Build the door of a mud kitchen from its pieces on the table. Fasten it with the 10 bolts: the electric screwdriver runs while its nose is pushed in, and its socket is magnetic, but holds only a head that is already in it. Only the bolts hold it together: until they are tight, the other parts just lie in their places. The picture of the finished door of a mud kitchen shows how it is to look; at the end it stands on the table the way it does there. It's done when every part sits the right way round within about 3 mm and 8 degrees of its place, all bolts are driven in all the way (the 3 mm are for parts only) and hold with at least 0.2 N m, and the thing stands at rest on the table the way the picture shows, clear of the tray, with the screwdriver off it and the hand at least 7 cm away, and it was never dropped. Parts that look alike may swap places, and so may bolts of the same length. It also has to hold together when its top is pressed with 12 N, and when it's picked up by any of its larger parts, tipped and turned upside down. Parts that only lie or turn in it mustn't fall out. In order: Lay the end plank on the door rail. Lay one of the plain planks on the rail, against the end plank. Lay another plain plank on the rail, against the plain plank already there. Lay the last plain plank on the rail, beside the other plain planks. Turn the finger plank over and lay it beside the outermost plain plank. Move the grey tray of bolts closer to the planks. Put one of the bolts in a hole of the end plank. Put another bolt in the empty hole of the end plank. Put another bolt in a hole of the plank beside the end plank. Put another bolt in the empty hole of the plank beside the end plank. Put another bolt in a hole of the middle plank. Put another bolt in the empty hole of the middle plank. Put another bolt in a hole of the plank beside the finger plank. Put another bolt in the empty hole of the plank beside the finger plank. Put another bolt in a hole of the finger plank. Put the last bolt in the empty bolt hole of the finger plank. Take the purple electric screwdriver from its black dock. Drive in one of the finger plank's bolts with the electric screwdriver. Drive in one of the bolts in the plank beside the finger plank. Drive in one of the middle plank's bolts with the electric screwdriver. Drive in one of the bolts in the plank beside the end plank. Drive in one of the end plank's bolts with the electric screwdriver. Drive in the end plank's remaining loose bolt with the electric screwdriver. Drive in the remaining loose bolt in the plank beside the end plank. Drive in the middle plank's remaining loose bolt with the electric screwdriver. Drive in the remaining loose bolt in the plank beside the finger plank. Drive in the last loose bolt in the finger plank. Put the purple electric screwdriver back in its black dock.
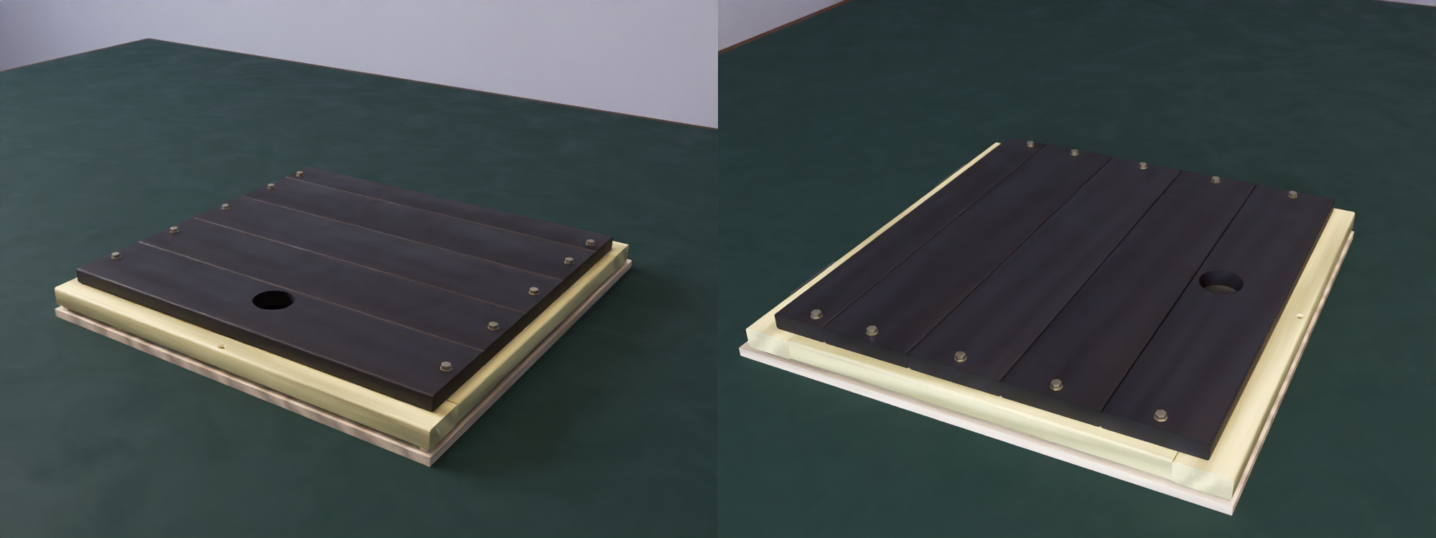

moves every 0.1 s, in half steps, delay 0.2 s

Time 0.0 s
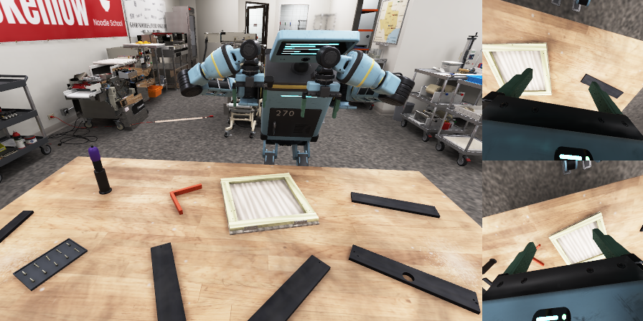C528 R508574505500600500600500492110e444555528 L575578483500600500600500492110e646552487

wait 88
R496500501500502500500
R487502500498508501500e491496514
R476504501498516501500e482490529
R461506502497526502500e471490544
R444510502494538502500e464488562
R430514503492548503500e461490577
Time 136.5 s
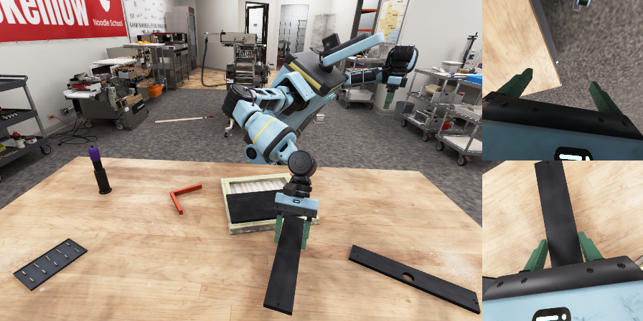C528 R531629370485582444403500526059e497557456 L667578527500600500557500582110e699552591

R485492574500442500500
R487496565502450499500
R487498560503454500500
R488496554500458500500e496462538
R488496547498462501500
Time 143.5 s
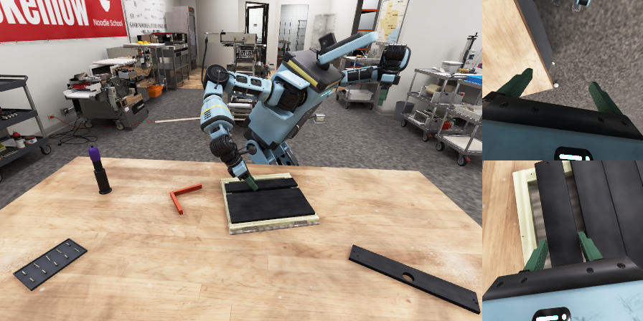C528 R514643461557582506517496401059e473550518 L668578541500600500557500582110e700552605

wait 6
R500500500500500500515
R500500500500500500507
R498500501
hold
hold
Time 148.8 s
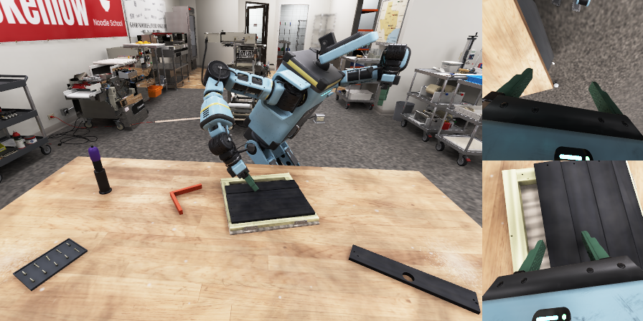C528 R513641457559580495516482403071e474546517 L668578541500600500557500582110e700552605

hold
hold
R502500499
R501500494
R501500492
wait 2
R499500496
hold
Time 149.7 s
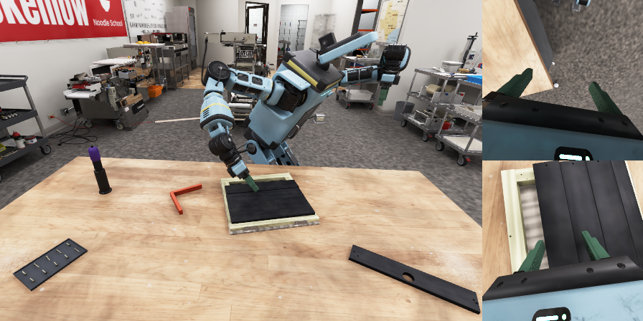C528 R513641456559581495517482403072e474546516 L668578541500600500557500582110e700552605

R498500497
hold
hold
R498500497
R497500502
R496500505
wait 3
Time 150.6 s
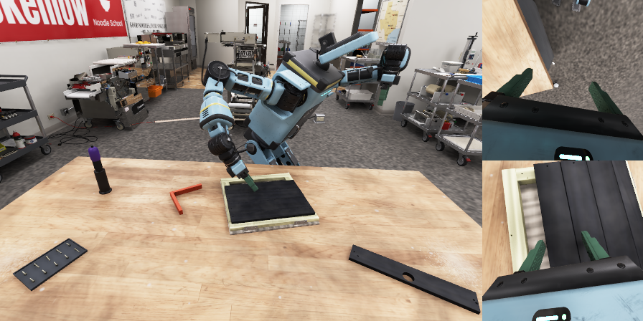C528 R513641456559581495516482403071e474546517 L668578541500600500557500582110e700552605

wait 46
R500498500
R500494500
R501488502
R501478502
R498468501
R498460501
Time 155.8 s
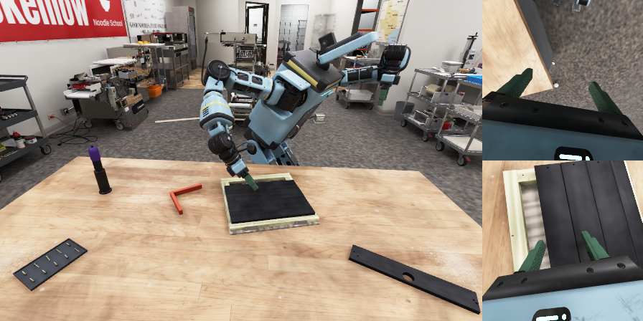C528 R513639457559581495516482403071e474545518 L668578541500600500557500582110e700552605

R500458503
R500460503e513466508
R500468500e520456493
R500476500e522456486
R500484500
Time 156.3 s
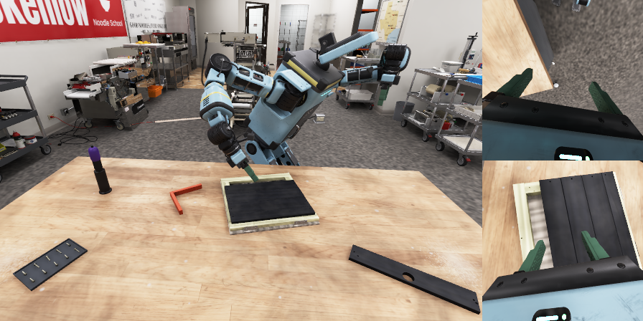C528 R513629457559581495516482403071e476538521 L668578541500600500557500582110e700552605

Re508488494
hold
hold
hold
hold
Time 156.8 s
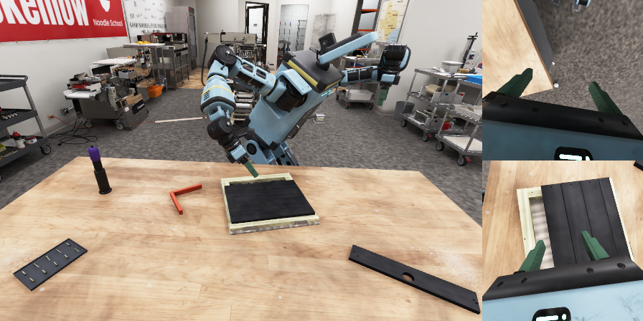C528 R513626457559581495516482403071e480532519 L668578541500600500557500582110e700552605

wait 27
R505498496
R512496489500502500500
R523494478501506502500
R537492467503508500500
R552490453503510500500
R563488440504514502511
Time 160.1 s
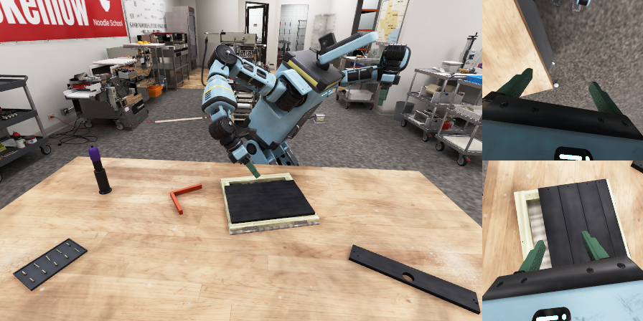C528 R515625455559581494515482403071e481531517 L668578541500600500557500582110e700552605

R571488431504516502500
R576488428504518499509
R575492426504518499500
R573494427503518500500
R575496426503516500500
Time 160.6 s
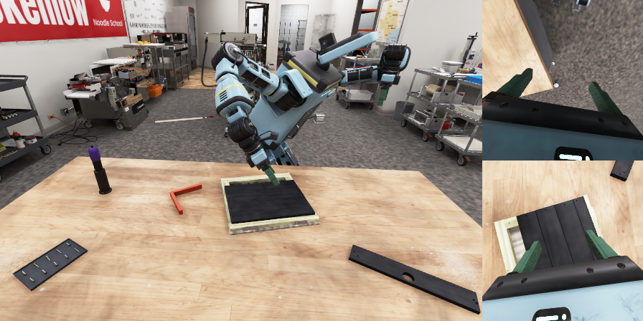C528 R533622438557582490502486401088e487528502 L668578541500600500557500582110e700552605

R576496425503516500500
R576500428504518499500
R574502429504518499500
R575504426502518499500e557510437
R573506425502518499500
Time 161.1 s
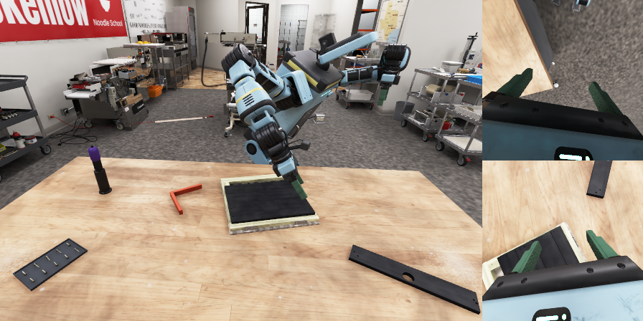C528 R553621418555582484486491401088e498529483 L668578541500600500557500582110e700552605

R573508425502518499500
R575510426502518499500
R573514430502516499500
R568514434502514499500
R565514436502516499500
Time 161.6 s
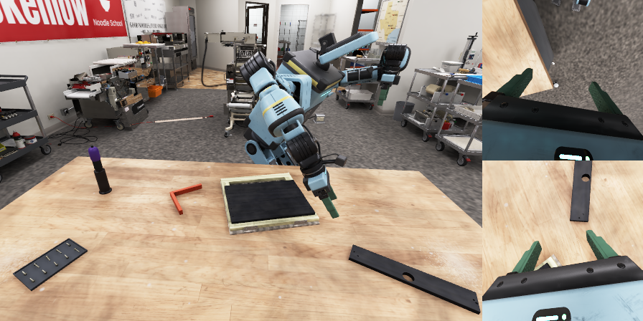C528 R574623398552582478470494405088e515534466 L668578541500600500557500582110e700552605

R565516436502516499500
R564518439502514499500
R561520439502514499500
R561520439500514497500
R557520447500512497500
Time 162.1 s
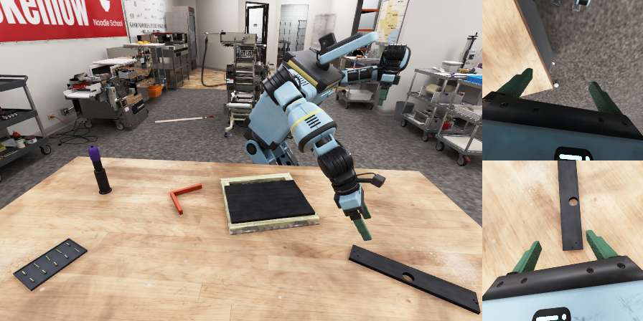C528 R592628381550583473456497410088e533544455 L668578541500600500557500582110e700552605

R549518453502510499500
R536514465500506500500
R526510478499504498500
R514504489
R506502495
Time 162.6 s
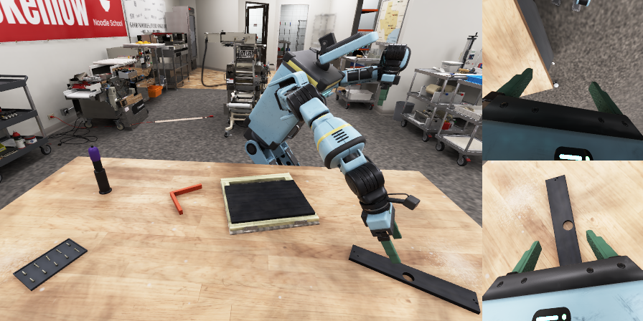C528 R605633368548582470447500415088e552556449 L668578541500600500557500582110e700552605

hold
R500500500
hold
hold
hold
hold
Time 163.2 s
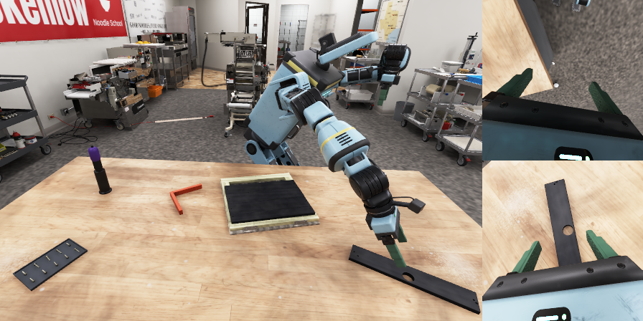C528 R607634366548582469446500416088e554558449 L668578541500600500557500582110e700552605

hold
R500502500
R500508500
R500516500500500500497
R502526499500500500507
R500536497500500500504
R499542498
R499544498
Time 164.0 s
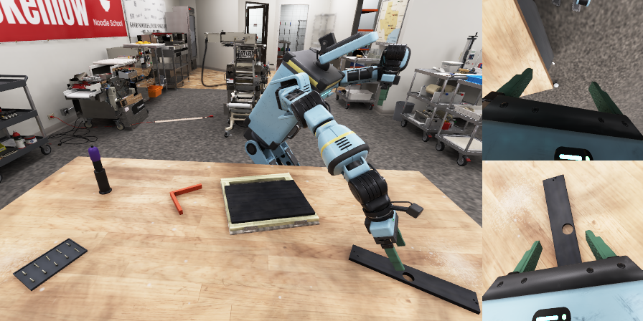C528 R607638366548582469446500416084e555560449 L668578541500600500557500582110e700552605

R500538500
R500528500
R500518500
R500512500
hold
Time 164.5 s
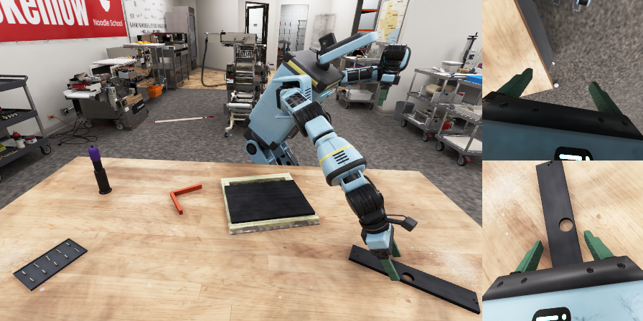C528 R607648366548582469446500416080e557568448 L668578541500600500557500582110e700552605

hold
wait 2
R500500500500500500460
R500500500500500500460
R500500500500500500464
hold
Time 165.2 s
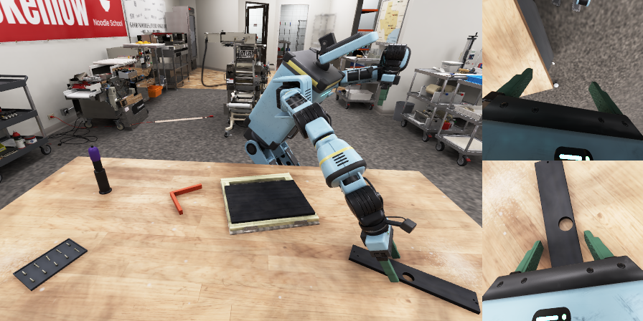C528 R607649366548582469446500416075e557570448 L668578541500600500557500582110e700552605

hold
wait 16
R500496500 L500500497498496501500
R500492500 L501498494495492504500e503492510
R500480500 L500496490490484510500e502480523
R501468502 L502494486485474514481e504470535
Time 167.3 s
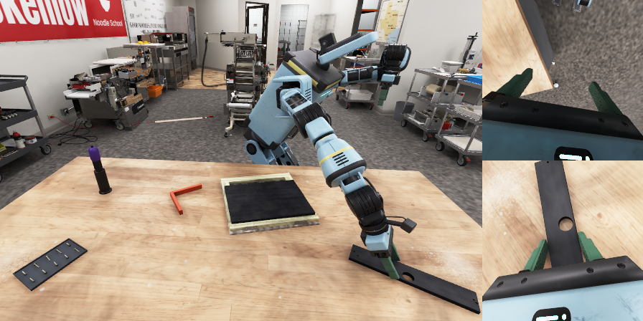C528 R607648366548582469446500416059e557569448 L668578541499600499555501583110e700552605

R502454509502498499500 L503490480482464519500
R509434516504496495500 L502484473476456525479e513502533
R513440533508494494500 L506492471477452532500
R521434544511490492500 L506486468477452535500
R526438561516486488500 L504488469479452538500
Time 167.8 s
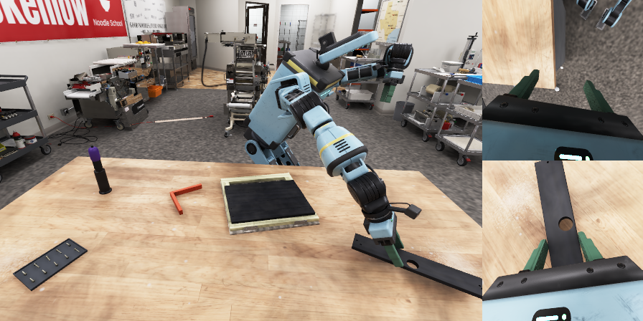C528 R608637368551582472448502415059e554561448 L668575535485597480525523594087e702549613

R534438572517484482500 L503486468480452540500
R539442581518482481500 L504488469483454543500
R541444587520480480500 L504488469485458546500
R542446589520480477500 L504486469486460548500e509532526
R540448590520480477500 L506486471489462551500
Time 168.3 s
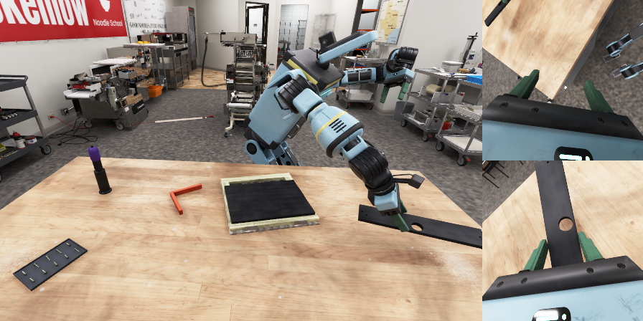C528 R617620387564576491462522410059e544549451 L670572527465581453471538588087e705557621

R539448591521480474500 L506486471490464553500
R541442591520482473500 L506484471491468554500
R540448593518482474500 L506490471493472558500
R540448590518482474500 L507488472493474560500
R540450590520482473500e480514500 L507490472493476560500
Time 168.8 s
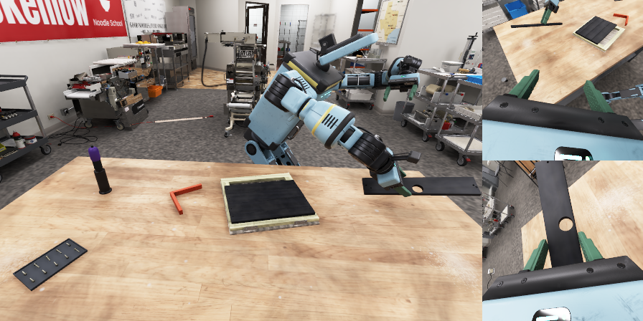C528 R627606411579560516485544411059e533548453 L671568518451555432429519567087e707567626

R540450590518484471500 L508490474496480561500
R540452590517484470500 L508490474496484561500
R539458591517484470500 L508492474497488560500
R539456591517486470500 L508490477498492554500
R537456589519488468500 L507494482497494545500
